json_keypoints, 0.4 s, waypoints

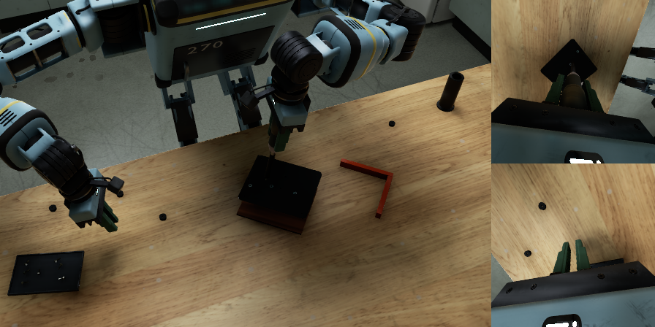R 463 -383 78, 10 26 -96, 96 -28 2, 12. L 494 -15 239, -5 -12 -99, -99 10 3, 35. Camera 1156 -320 1022, -61 22 -77, 35 94 -1
{"right": {"points": [451.7, -414.4, 192.7, 448.0, -378.2, 77.2, 478.3, -387.0, 77.8]}, "left": {"points": [499.5, -0.8, 358.0, 466.8, -12.4, 239.9, 521.0, -17.8, 238.0]}}

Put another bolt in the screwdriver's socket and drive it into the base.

{"right": {"points": [494.5, -484.9, 184.1, 483.2, -471.4, 64.3, 513.8, -479.4, 64.7]}, "left": {"points": [503.8, -3.3, 349.9, 494.4, -4.1, 229.8, 514.3, -2.4, 229.9]}}
